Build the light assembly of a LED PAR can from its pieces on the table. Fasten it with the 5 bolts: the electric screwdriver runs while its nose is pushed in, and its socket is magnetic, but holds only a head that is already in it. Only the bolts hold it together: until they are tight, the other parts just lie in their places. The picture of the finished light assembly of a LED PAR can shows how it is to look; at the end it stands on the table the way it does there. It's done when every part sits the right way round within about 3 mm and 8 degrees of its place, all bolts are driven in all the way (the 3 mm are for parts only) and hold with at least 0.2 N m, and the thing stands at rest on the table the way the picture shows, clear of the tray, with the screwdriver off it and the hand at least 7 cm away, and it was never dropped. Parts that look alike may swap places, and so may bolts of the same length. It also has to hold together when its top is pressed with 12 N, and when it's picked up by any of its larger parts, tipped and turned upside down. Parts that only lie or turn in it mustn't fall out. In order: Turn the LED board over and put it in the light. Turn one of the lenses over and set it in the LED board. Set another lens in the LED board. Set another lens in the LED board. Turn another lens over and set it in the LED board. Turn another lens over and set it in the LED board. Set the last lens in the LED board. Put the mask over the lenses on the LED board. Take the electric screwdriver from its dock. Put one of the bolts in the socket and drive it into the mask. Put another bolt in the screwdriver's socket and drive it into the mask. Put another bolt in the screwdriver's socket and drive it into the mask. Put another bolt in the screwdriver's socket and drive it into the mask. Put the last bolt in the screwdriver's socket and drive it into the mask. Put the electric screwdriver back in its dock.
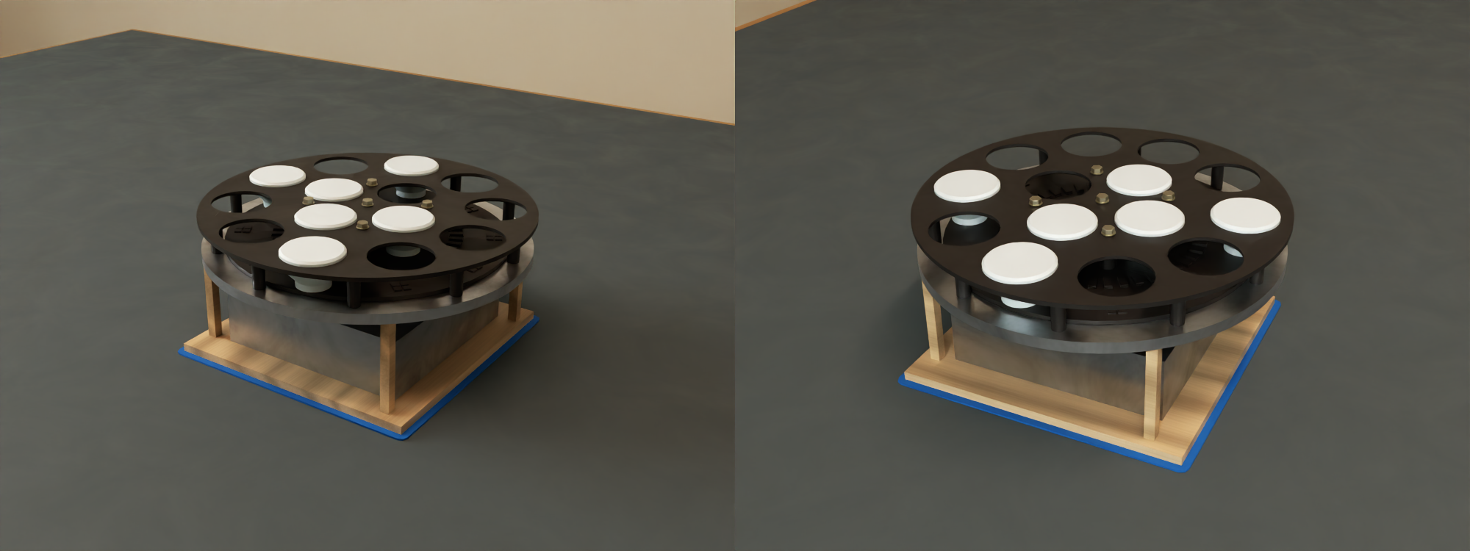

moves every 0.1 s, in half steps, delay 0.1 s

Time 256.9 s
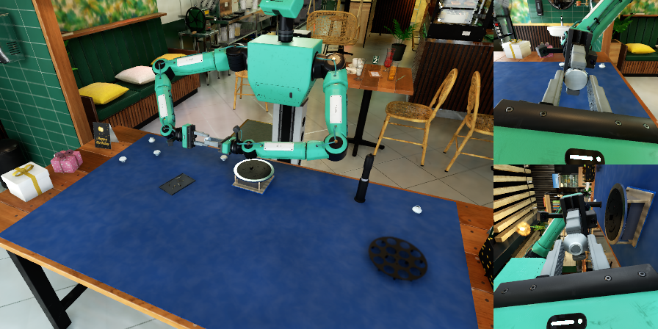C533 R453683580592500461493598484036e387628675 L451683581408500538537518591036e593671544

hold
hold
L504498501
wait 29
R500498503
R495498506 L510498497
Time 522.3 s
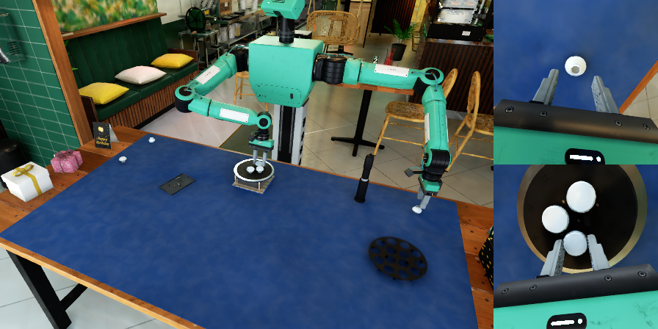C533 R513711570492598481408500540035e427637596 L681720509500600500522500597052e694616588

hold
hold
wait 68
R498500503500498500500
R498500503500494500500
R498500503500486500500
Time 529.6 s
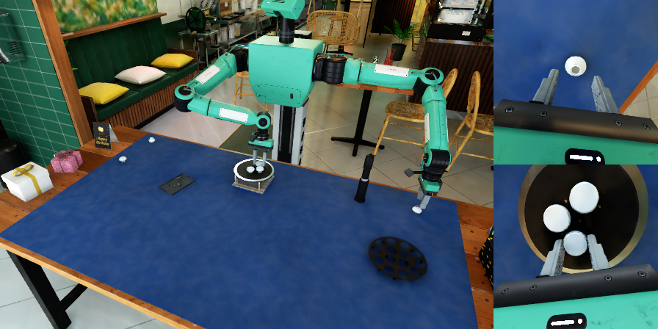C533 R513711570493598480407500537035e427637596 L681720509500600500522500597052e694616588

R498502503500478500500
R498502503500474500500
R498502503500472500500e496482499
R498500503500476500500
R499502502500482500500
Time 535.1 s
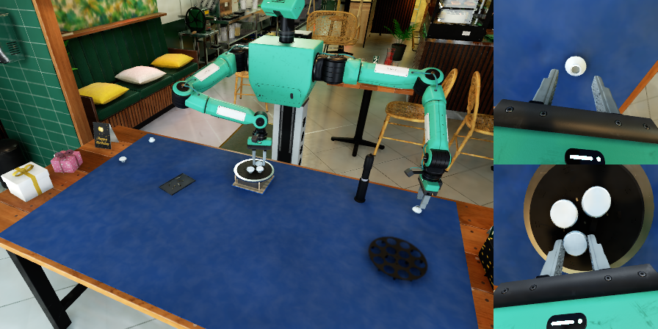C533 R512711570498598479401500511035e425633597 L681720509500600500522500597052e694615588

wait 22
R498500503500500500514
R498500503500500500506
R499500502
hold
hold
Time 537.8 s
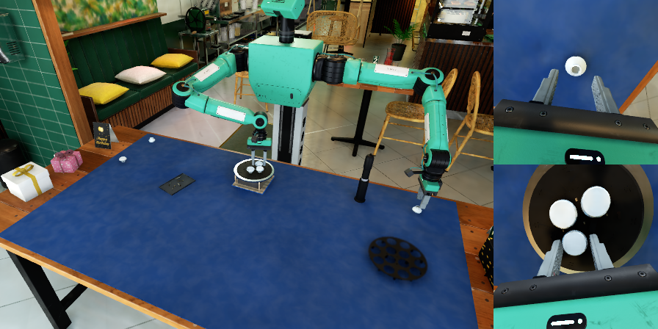C533 R512711570498598479401500511041e425633597 L681720509500600500522500597052e694615588

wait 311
R499496504
R499492504503502500500
R500490503504508498500
R500494500508518496500
R500496500514524496500
R500498500518528494500
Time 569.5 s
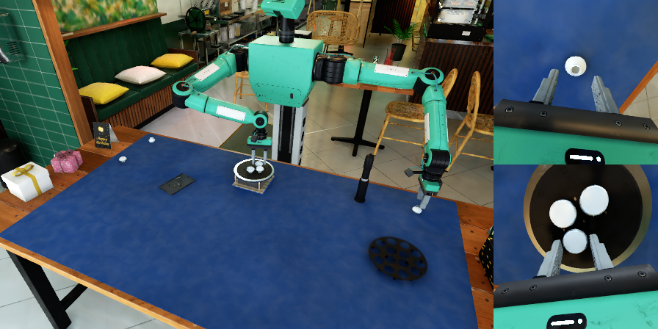C533 R512710570498599484402501519041e425634597 L681720509500600500522500597052e694615588

R500498500518530494500
R499498502518532497500
R500498500517532498500
R500498500517530498500
R499498502514524498500
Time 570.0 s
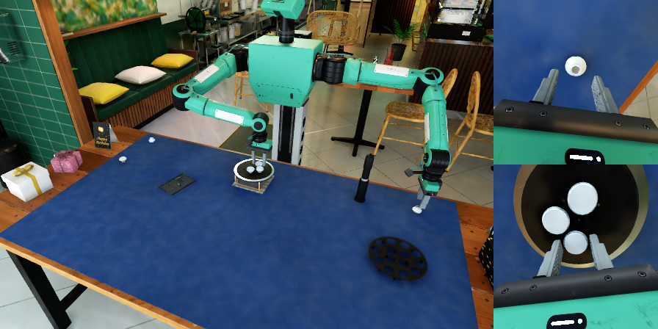C533 R513710569500600501411499546041e426637597 L681720509500600500522500597052e694615588

R498500503510516500500
R499502504506510499500
R500502503
hold
R499500502
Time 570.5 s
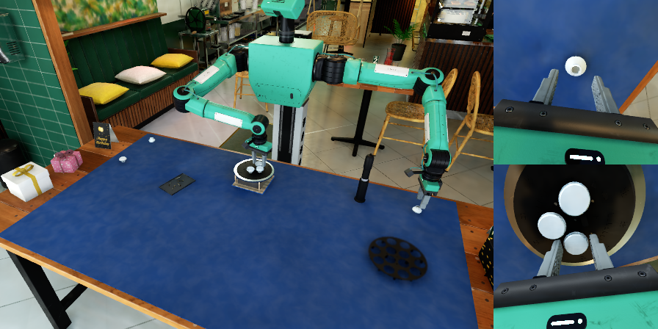C533 R513710569501600508417497556041e426638597 L681720509500600500522500597052e694615588

R498500503500500500460
R498500503500500500460
R499498502500500500462
R500498503
hold
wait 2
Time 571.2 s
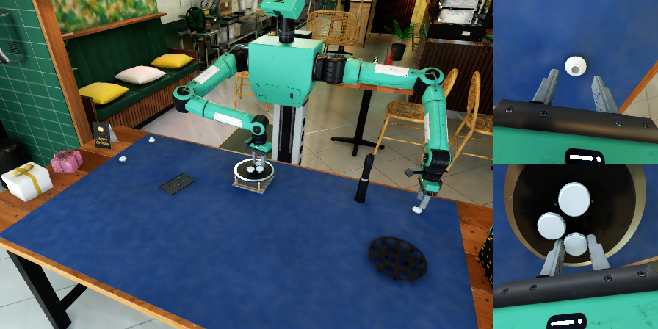C533 R513711569501600508417496555035e426638597 L681720509500600500522500597052e694615588

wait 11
R499498502
R499496502
R499494502497498500500
R499494504497492500500
R499494504498484499500e502488494
R500496503497476498500
R500498503496468499500
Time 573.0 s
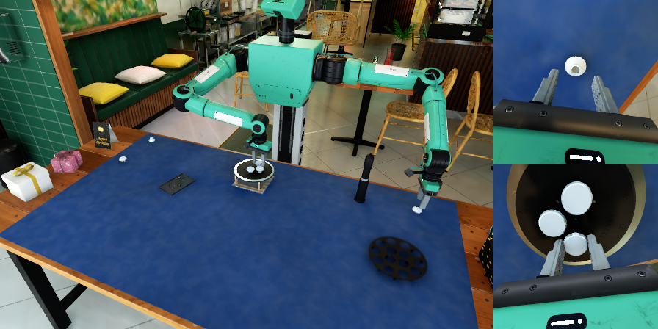C533 R513710569501600506411498546035e426636597 L681720509500600500522500597052e694616588

R498498503496466499500
R498498503496466499500
R499500502494466498500
R500500503494470501500
R500500503497478500500
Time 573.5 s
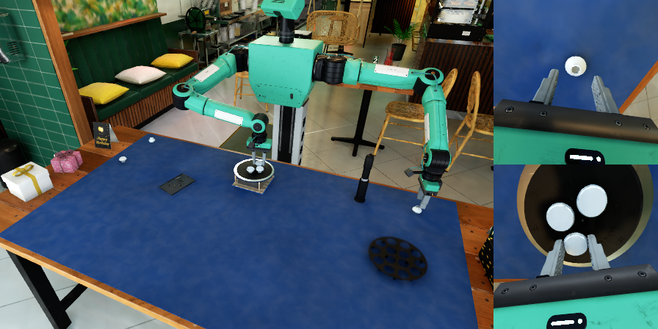C533 R512710570500600502401500517035e426634596 L681720509500600500522500597052e694616588

R499498502497488500500
hold
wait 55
R500500503
hold
R500502503
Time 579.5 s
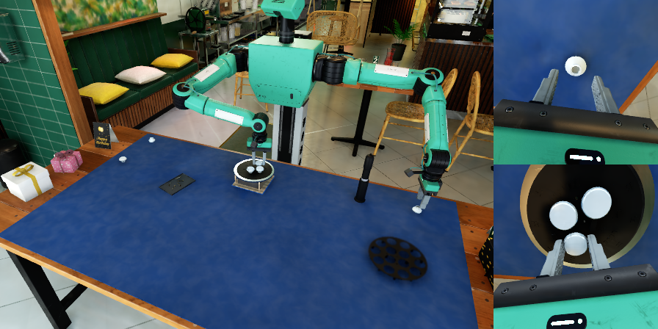C533 R513710570500600501401500512035e426634596 L681720509500600500522500597052e694616588

R499502502
R499502502
hold
R500500503
R500500503
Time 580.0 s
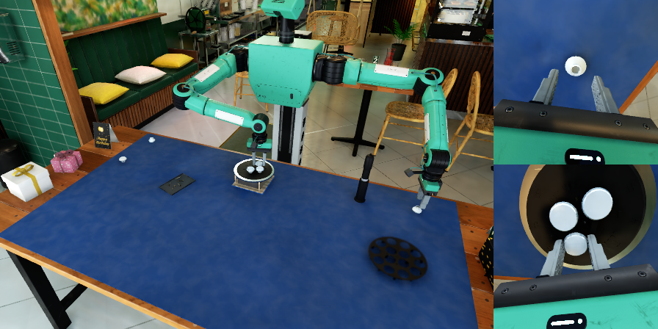C533 R513711569500600501401500512035e426634596 L681720509500600500522500597052e694616588

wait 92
R499498502500500500514
R499498502500500500506
hold
hold
hold
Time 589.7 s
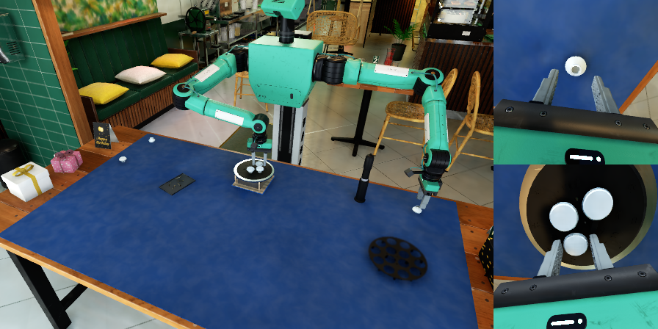C533 R513711569500600501401500512041e426634596 L681720509500600500522500597052e694616588

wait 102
R499492502500498500500
R499486502500494500500
R499478502500482500500
R499474502500468500540
R497476500500452500540
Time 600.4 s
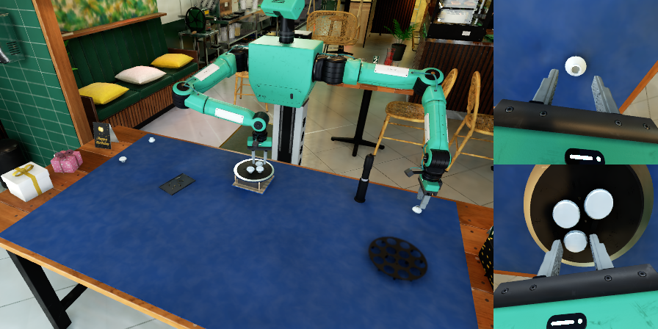C533 R513707569500600501400500499045e426631596 L681720509500600500522500597052e694616588

R496484499500440500540e501470493
R492490497498432499540
R492492494498430499525
R489494494500430500500
R489494494501432498500
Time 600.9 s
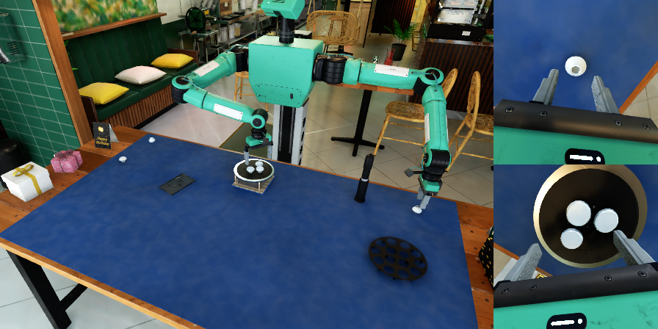C533 R511704568499600500418500442110e425625595 L681720509500600500522500597052e694616588

R488496493501430498500
R489498491498430499500
R489502491498430499500e500482497
R489504491500432500500 Le498500493
R489506494500434500500
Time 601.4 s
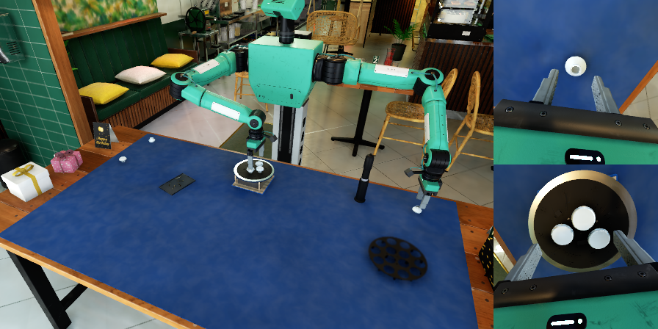C533 R508705565500600501469500405110e425621595 L681720509500600500522500597052e694616588

R494506498498438499500
R494508501500452500500
R497504500500470500500
R502500501500486500500
R500498503
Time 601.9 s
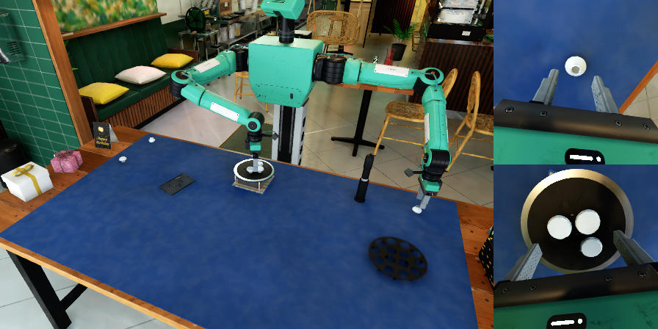C533 R507706564500600501506501400110e425620594 L681720509500600500522500597052e694615588

hold
hold
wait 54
R499502502
R499506502
R499512502
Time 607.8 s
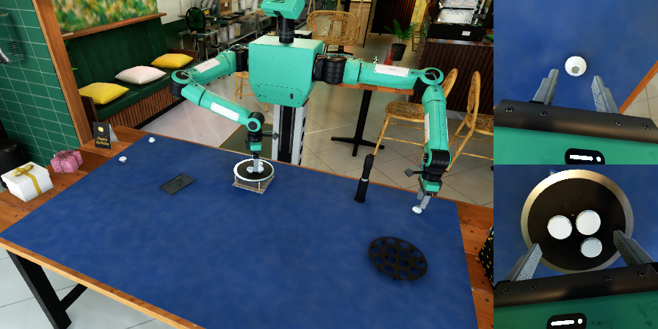C533 R507707564500600501506501400110e425620594 L681720509500600500522500597052e694615588

R500520500498498499500
R500524500
R499520502
R499514502
R499510502
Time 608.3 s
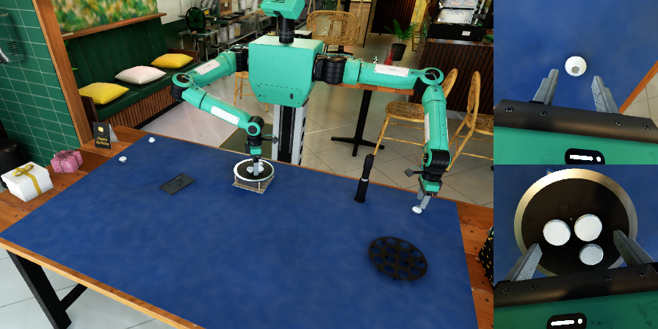C533 R507712564500600500507500400110e426623594 L681720509500600500522500597052e694615588

R499506502
R500504503
hold
R500504503
hold
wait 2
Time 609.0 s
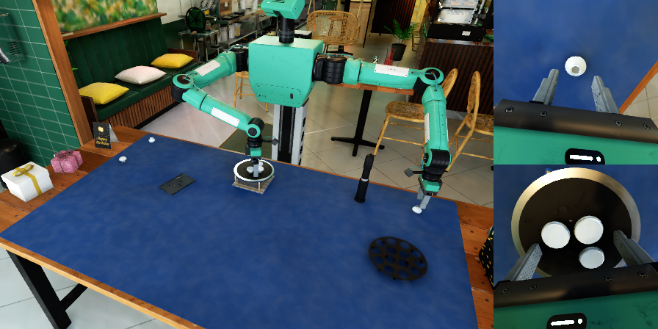C533 R507713564500600501507501400110e426624594 L681720509500600500522500597052e694615588

hold
hold
hold
hold
hold
hold
hold
hold
hold
hold
hold
hold
hold
hold
R500504503497500500500
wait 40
R499502502
hold
hold
R496502502
hold
R496502502497498500500
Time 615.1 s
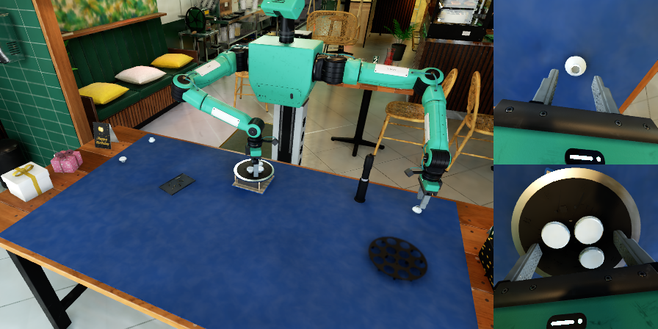C533 R507713564500600501507501400110e426624594 L681720509500600500522500597052e694615588

R496502502
R493502502
R493502502498498499500
R494502501
R494502501499498502500
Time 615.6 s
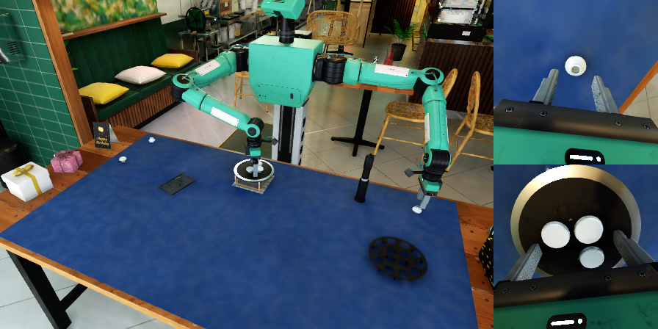C533 R507713564500600501508500400110e425624595 L681720509500600500522500597052e694615588

R494502501499498502500
hold
hold
R497502500497498500500
hold
hold
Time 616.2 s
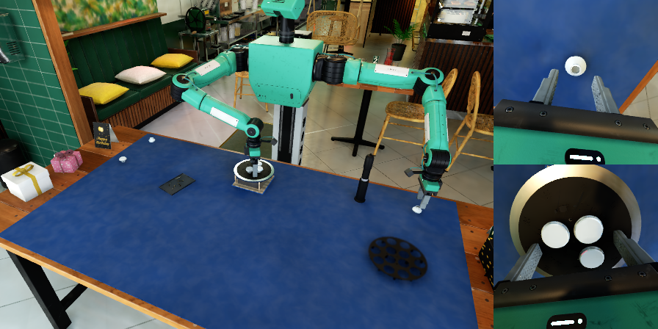C533 R506713563500600501510501400110e425624595 L681720509500600500522500597052e694615588

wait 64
R499502502
R499502502498500499500
hold
R499502502497502500500
hold
hold
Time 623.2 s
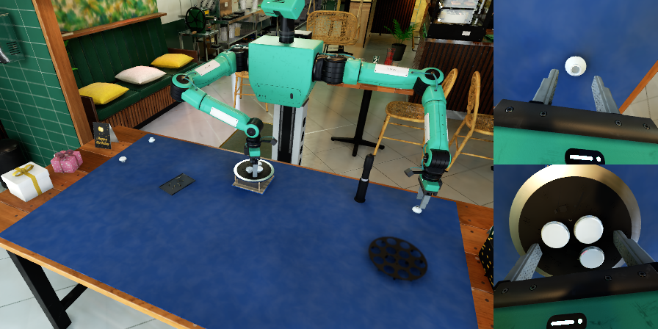C533 R506713563500600501509501400110e425624595 L681720509500600500522500597052e694615588

hold
hold
hold
hold
hold
hold
hold
hold
hold
hold
hold
hold
hold
hold
hold
hold
hold
hold
hold
hold
hold
hold
hold
hold
hold
hold
hold
hold
hold
hold
hold
hold
hold
hold
hold
hold
hold
hold
hold
hold
hold
hold
hold
hold
hold
hold
hold
hold
hold
hold
hold
hold
hold
hold
hold
R500502503
R502502501
hold
R503502502498502499500
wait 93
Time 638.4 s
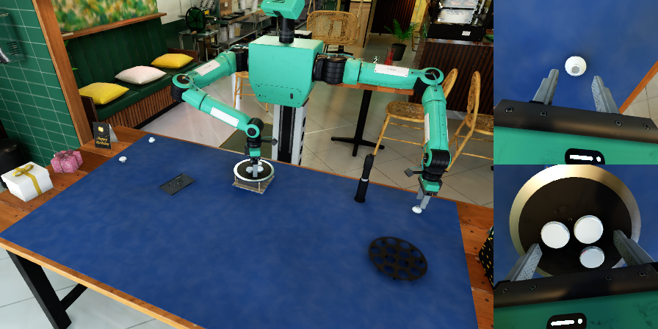C533 R506713563500600501508501400110e426624594 L681720509500600500522500597052e694615588

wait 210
L499498502
L499504502
L496512502
L495524503
L495532503
L495532503
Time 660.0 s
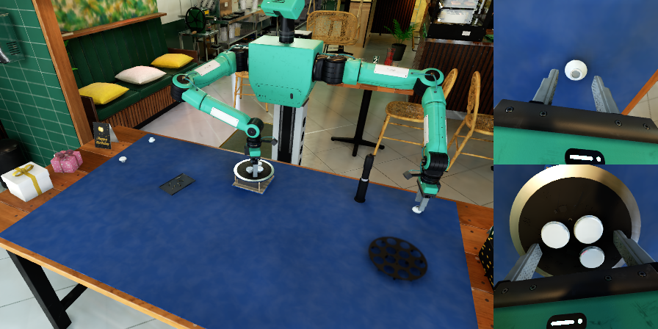C533 R506713563500600501508501400110e426624594 L680725509500600500522500597052e692616585

L495524503
L496516505
L499508504
hold
L499498502
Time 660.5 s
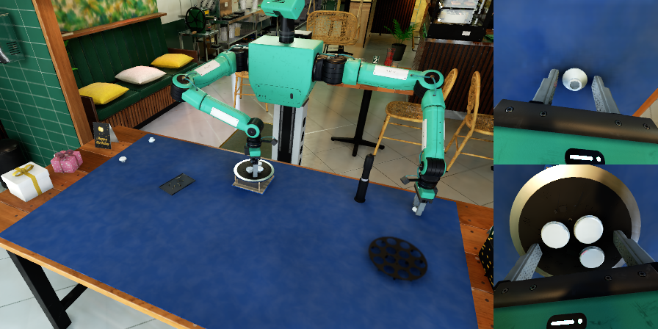C533 R506713563500600501508501400110e426624594 L680730510500600500522500597052e691616582

L499498502500500497460
L499498502500500497460
L499496502500500500460
L499496502500500500490
L500496503500500500490
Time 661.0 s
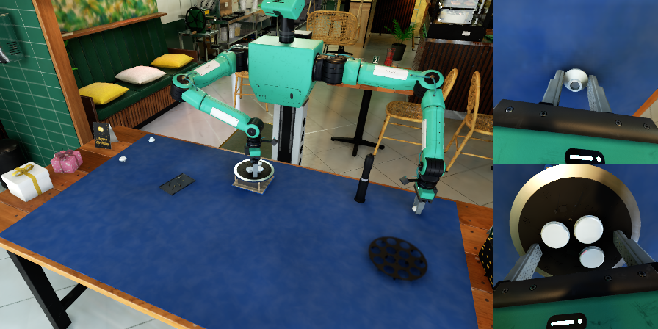C533 R506713563500600501508501400110e426624594 L680730510501600500522500598036e691616582

L499498502500500500490
hold
hold
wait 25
L499492502
L499486502
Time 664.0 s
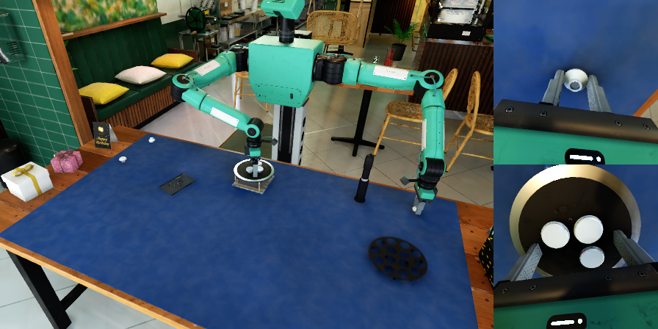C533 R506713563500600501508501400110e426624594 L680730510501600500522500598036e691616582

L494472501500498503500
L490450497504496508500
L481430492506496512500
L468416492508494516500
L457412493509492520500
